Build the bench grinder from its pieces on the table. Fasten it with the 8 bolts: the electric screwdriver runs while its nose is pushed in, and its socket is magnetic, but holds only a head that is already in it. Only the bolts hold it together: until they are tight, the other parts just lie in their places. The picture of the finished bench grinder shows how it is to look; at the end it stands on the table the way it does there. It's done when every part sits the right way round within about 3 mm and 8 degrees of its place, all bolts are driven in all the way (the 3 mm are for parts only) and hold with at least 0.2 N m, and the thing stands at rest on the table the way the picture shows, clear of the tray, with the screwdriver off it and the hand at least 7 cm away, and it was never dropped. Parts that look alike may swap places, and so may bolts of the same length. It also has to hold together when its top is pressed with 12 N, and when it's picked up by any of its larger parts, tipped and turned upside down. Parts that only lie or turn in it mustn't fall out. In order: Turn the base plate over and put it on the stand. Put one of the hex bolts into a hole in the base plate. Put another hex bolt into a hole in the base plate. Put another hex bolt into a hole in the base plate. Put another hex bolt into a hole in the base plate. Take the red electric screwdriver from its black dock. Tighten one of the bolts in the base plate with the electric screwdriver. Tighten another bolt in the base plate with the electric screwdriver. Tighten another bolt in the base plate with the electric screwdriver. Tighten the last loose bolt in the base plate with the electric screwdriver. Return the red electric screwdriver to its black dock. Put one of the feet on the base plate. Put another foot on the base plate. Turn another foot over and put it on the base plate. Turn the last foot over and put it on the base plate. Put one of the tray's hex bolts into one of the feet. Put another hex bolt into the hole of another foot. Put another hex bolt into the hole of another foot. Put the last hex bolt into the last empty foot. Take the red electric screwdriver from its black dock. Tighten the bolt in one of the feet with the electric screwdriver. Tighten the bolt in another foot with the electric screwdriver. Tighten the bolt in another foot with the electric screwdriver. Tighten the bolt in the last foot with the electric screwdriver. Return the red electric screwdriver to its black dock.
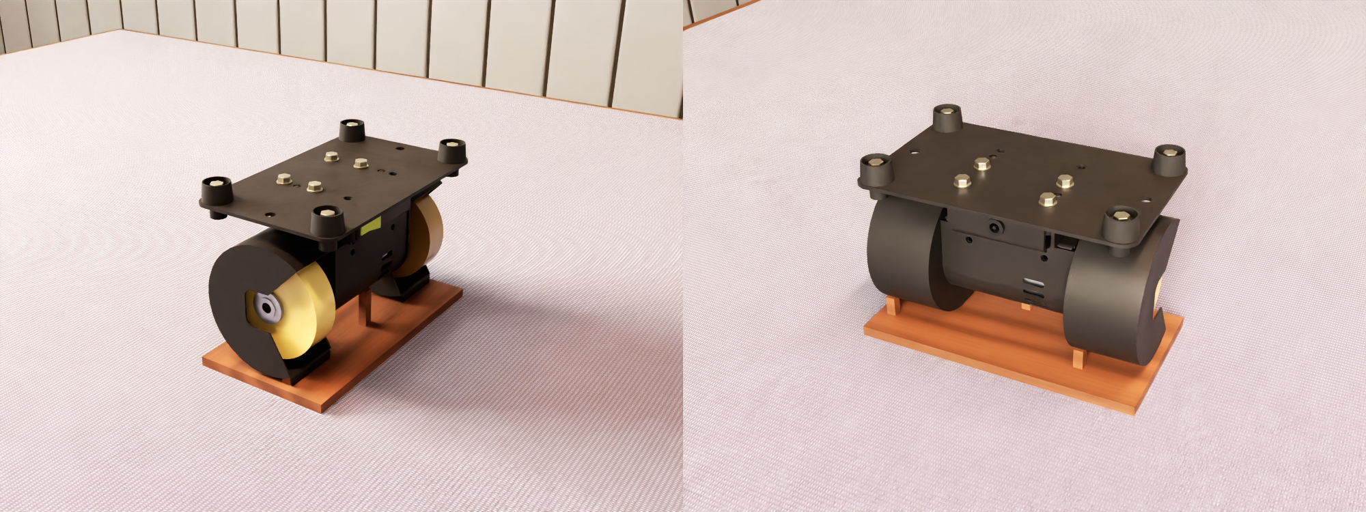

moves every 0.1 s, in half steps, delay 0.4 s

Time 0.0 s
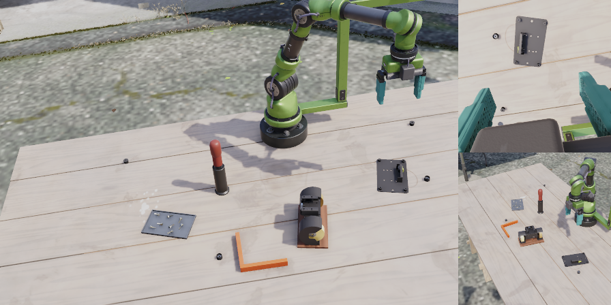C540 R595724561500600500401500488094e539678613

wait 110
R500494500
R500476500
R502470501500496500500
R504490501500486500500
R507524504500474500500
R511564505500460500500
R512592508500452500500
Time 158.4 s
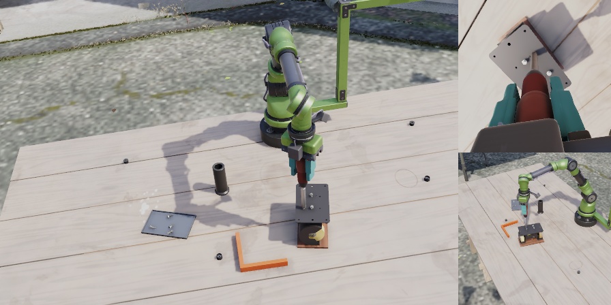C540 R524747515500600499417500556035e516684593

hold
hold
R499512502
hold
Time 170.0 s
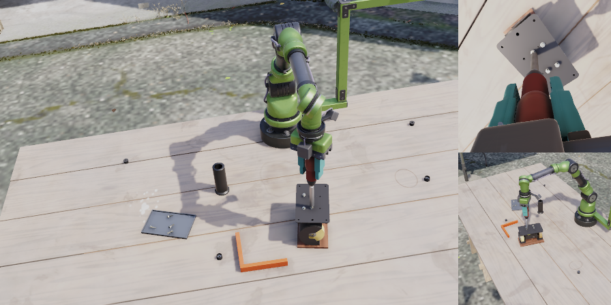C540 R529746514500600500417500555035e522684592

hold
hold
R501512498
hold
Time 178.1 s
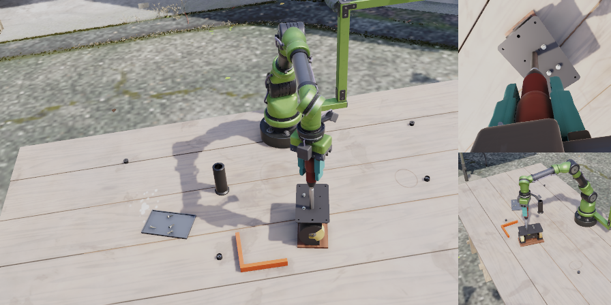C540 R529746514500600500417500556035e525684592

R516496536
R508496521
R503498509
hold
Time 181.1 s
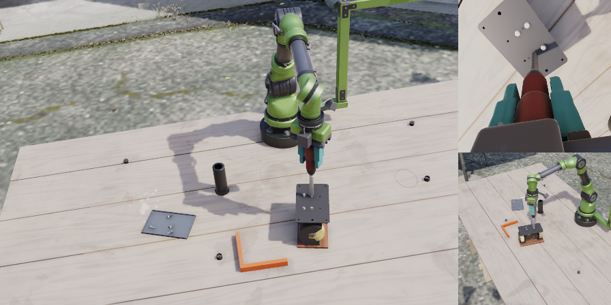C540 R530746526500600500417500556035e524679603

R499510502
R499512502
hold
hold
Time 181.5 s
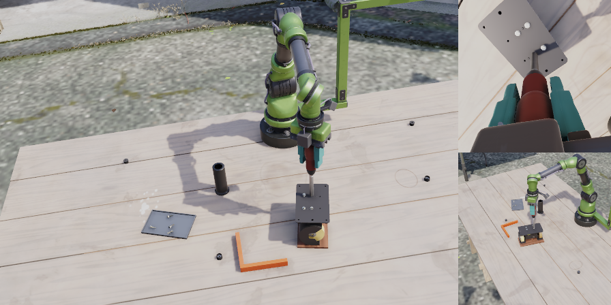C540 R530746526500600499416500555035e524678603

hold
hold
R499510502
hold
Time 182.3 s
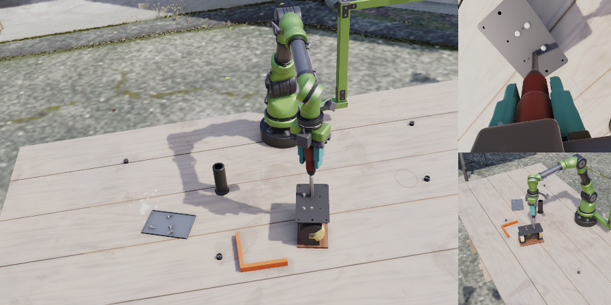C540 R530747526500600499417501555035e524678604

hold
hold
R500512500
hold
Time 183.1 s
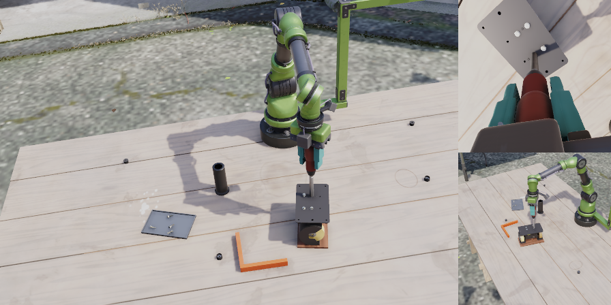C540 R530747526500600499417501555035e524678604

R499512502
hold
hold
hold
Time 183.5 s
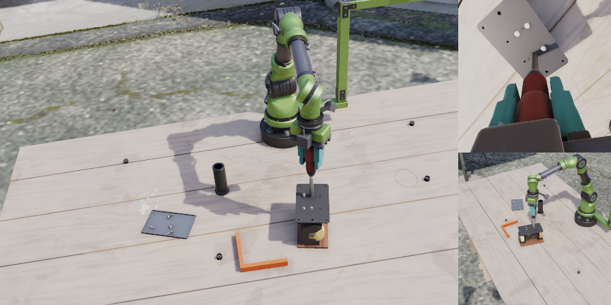C540 R530748526500600499417501555035e524678604

hold
hold
hold
hold
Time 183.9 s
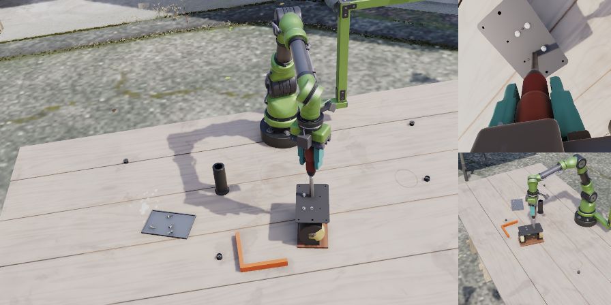C540 R530748526500600499416501555035e524678603

hold
hold
hold
hold
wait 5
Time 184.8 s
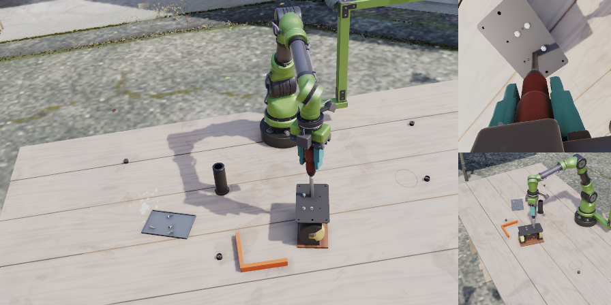C540 R530748526500600499417501555035e524678604

R500504500
R502494501
R502482501
R501472498
R492468493
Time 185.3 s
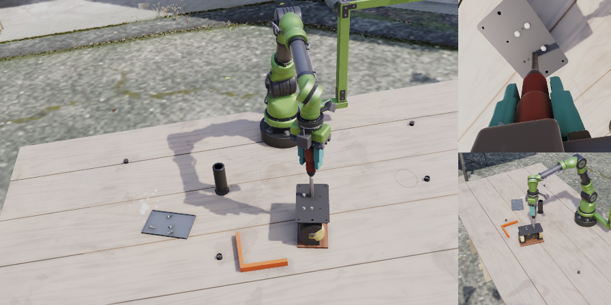C540 R530748526500600499417501555035e524678604

R483480488
R488490490
hold
hold
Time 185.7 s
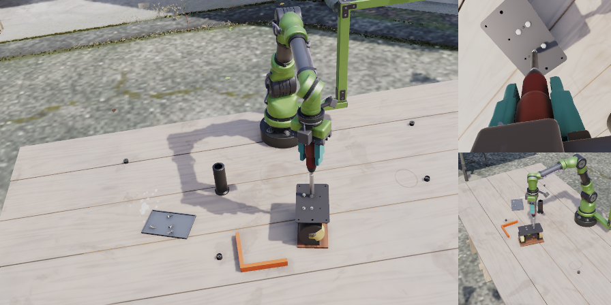C540 R531743526500600500417500555035e524678604

hold
hold
hold
hold
hold
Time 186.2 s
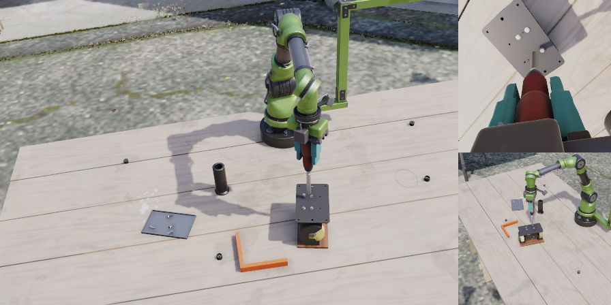C540 R528741524500600500417500555035e523679602

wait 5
R498500501
R487504509
R477508514
R482510511
R493512504
R498512499
R500512500
R500514500
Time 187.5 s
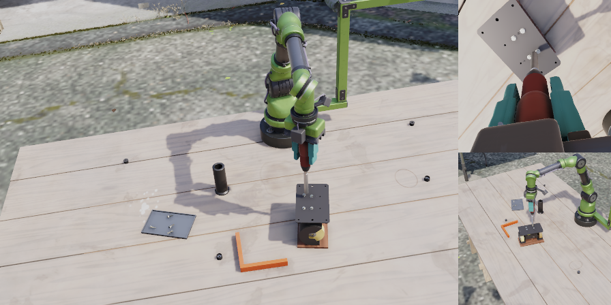C540 R526743526500600500417500555035e523678604

R499512502
hold
hold
R499508502
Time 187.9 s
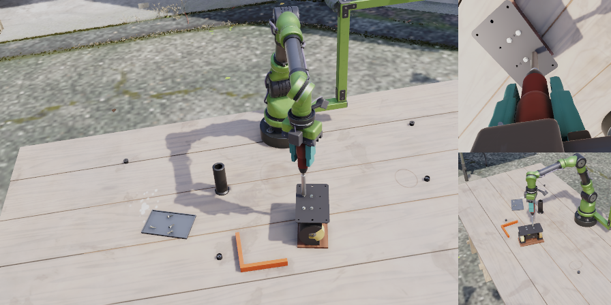C540 R525745527500600500417500555035e522678604

R499510502
R499510502
R499510502
R499510502
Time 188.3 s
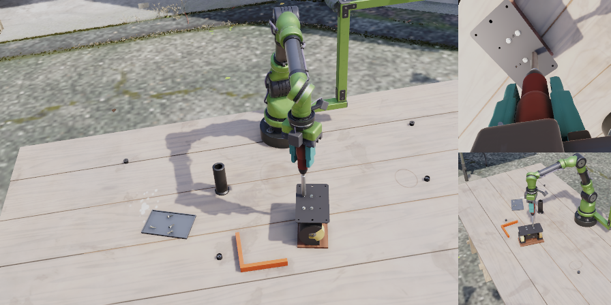C540 R525746527500600500417500555035e522678604

R499510502
R499512502
hold
hold
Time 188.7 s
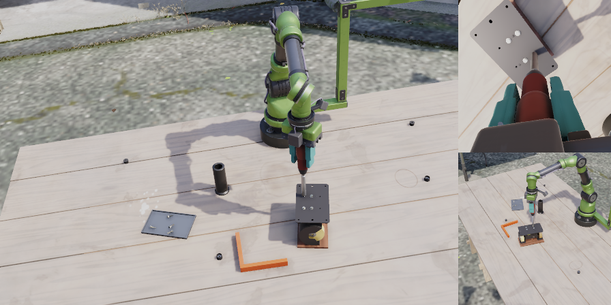C540 R525746527500600499417501555035e522678605

hold
R499512502
hold
hold
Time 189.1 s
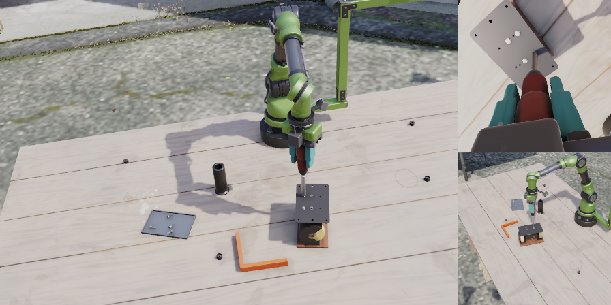C540 R525747527500600499417501555035e522678605

R499512502
hold
hold
R499512502
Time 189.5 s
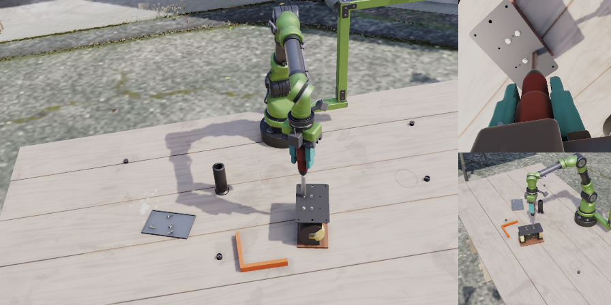C540 R525747527500600499417501555035e522678605

hold
hold
R499512502
hold
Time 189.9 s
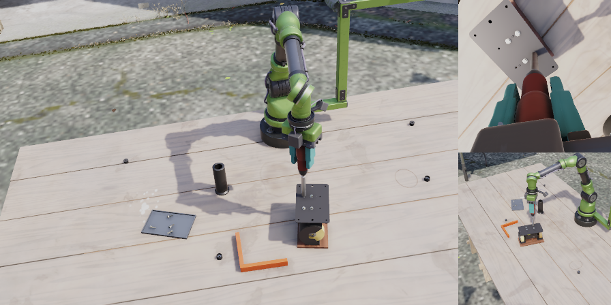C540 R525747527500600499417501555035e522678605

R499512502
hold
R499512502
hold
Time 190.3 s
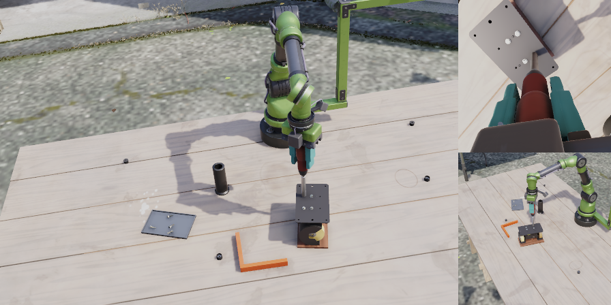C540 R525747527500600499417501555035e522678605

hold
R499512502
hold
R499512502
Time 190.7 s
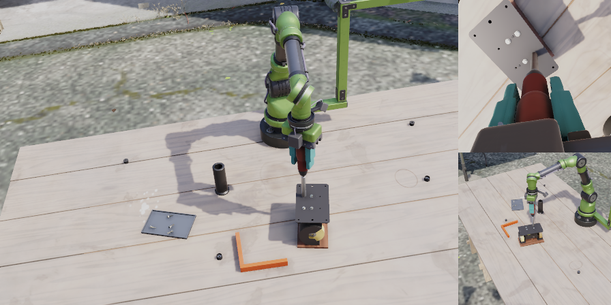C540 R525747527500600499417501555035e522678605

hold
R499512502
hold
hold
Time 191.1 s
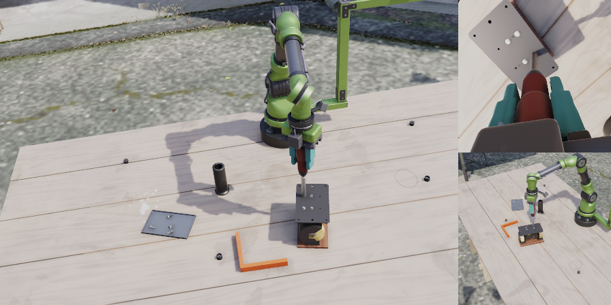C540 R525748527500600499417501555035e522678605

hold
hold
hold
hold
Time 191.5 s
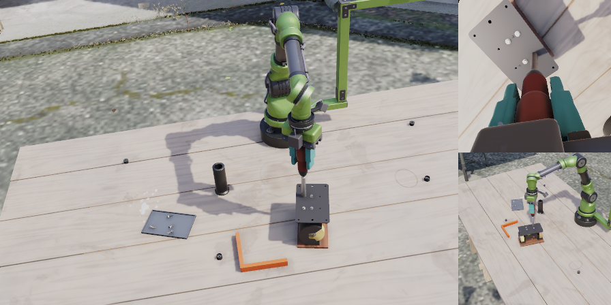C540 R525748527500600499417501555035e522678604

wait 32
R499508502
R500502500
R502488501
R501470502
R491456501
R473454498
R450456499500502500500
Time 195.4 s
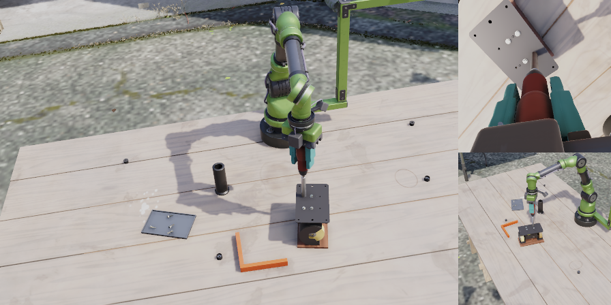C540 R525747527500600499417501555035e522678604

R430456504500504500500
R417462510500504500500
R414472520500504500500
R416480529500504500500
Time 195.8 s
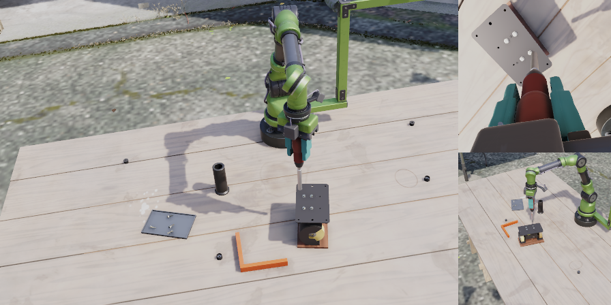C540 R521738527500600500417500555035e522677605

R422488537500504500500
R424496544
R425504552500504500500
R426510563
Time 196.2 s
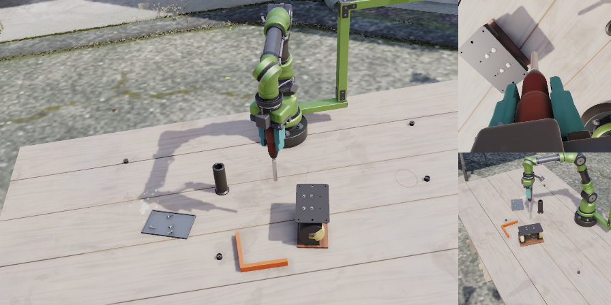C540 R503731531500600499418501558035e518677607

R430516571500504500500
R432524579500504500500
R431532590501504502500
R438536588502504501500
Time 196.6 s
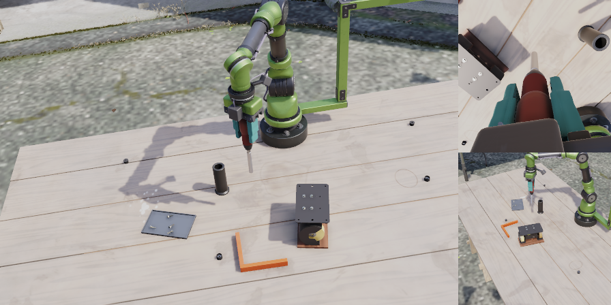C540 R486731541501600499420501560035e514675613

R448534574500504500500
R457532543
R466528508
R478532489
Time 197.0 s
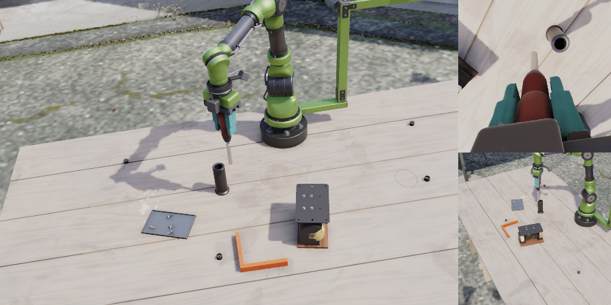C540 R471738560500600499422501562035e514673624

R491542489
R499548496
R501550498
R501550498
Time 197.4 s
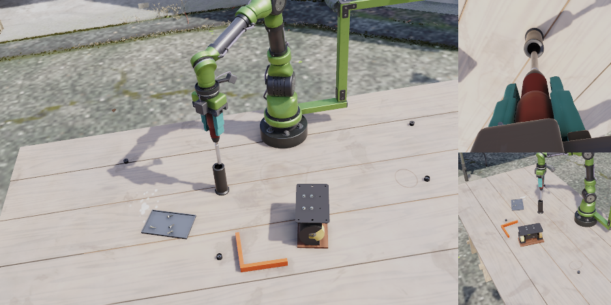C540 R463745567500600499423501563035e513672627

R502552499
R502552501
R500550500
R498540499
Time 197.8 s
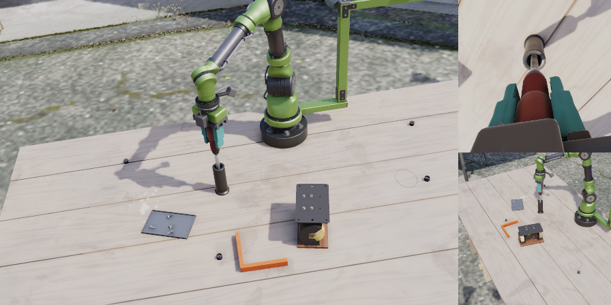C540 R462756566500600499423501564035e511673622

R498528501
R499516502
R500510500
R500506500
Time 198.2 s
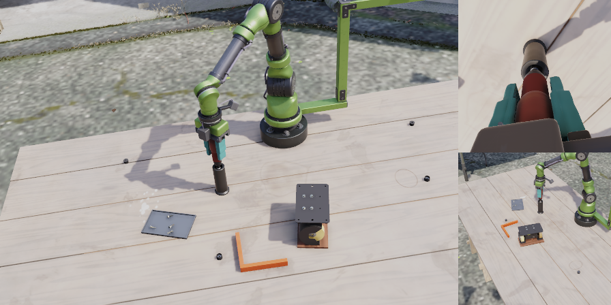C540 R462768566500600499423501564035e510674617

hold
R499504502500500500528
hold
hold
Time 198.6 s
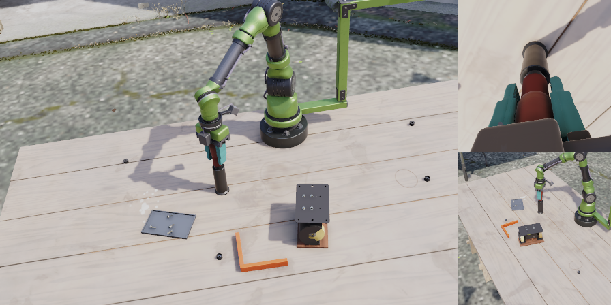C540 R462771566500600499423501564035e509675615

hold
R500502500
hold
hold
hold
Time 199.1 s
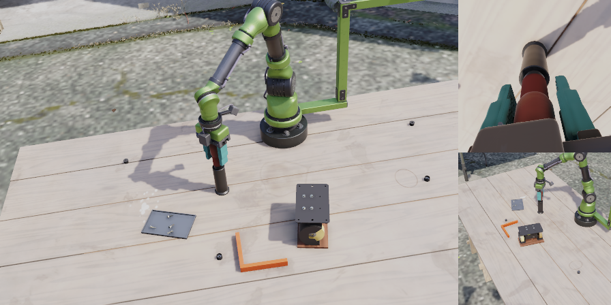C540 R462771566501600499423501564053e509675615

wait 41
R505500506
R511498512
R520494523
R528488538
R530474538
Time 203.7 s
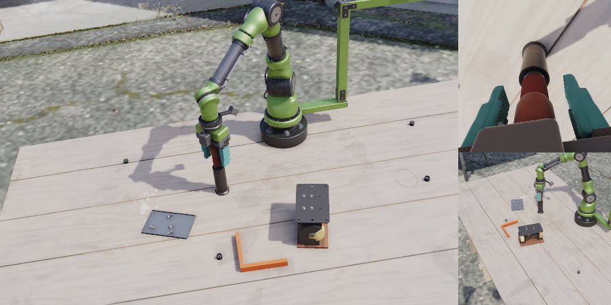C540 R462771566500600499423501564063e509675615

R523458528
R512440514502500501500
R503428503
R495428484501498502500
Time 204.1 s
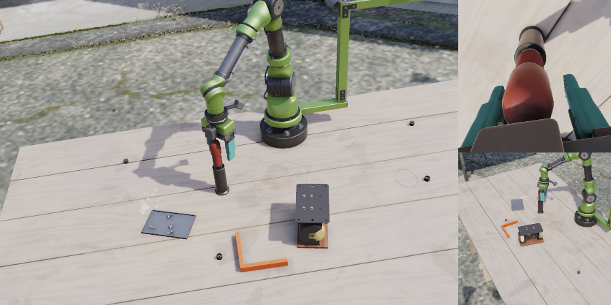C540 R467769572500600498423501564063e511673622

R485438462503496505500
R474456440504494507500
R466472420506492508489
R465486408506490508500
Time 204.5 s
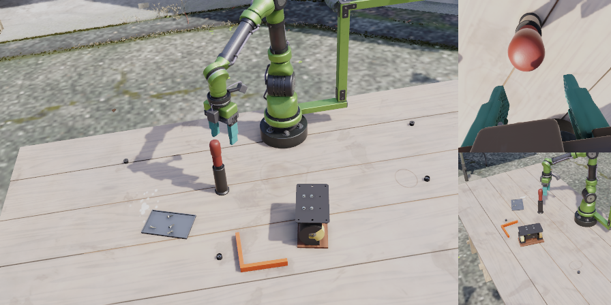C540 R469756574499600499423500564063e515672633

R470496405503490509500
R475506404502490507500
R477516403503488505500
R484526403501488504500
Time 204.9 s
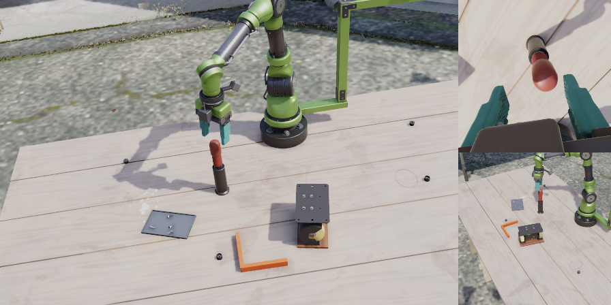C540 R463747560494600502420494559062e513673623

R489534405499490502500
R498542405500490500500
R503550407501490498500
R505558414499490498500
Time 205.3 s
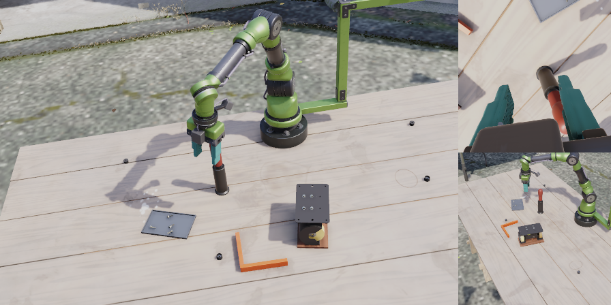C540 R458748539489599505415488552052e508679602

R505566422497490495500
R505572428496492493500
R508580433496494493500
R510584440494494492500
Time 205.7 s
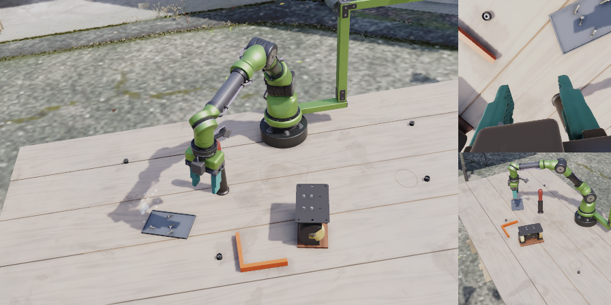C540 R457758519490599505412489545052e503691585

R510586449494496492500
R508584461496498493500
R504582474495498494500
R500566487497500497500
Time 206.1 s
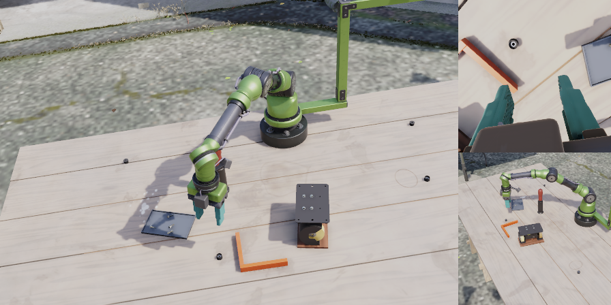C540 R459774503495600503409494540052e498707572

R499544496
R498522499
hold
R500500500
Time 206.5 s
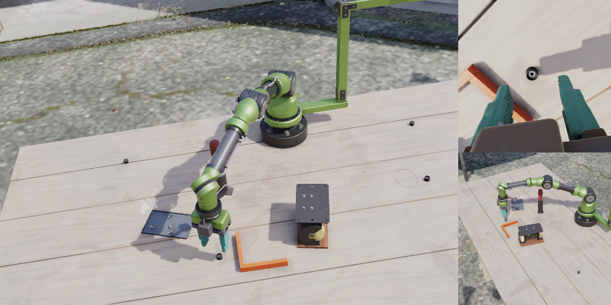C540 R460792496499600500408499539052e494721565

hold
hold
hold
hold
hold
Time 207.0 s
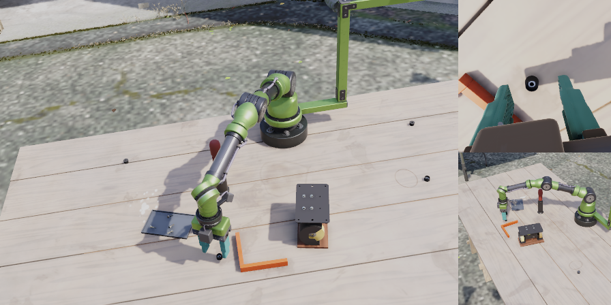C540 R460796496500600500408500539052e493723565

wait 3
R500504500500500500478
R502508501
R502512499
R502512499
R502512499
R502510499
R502510499
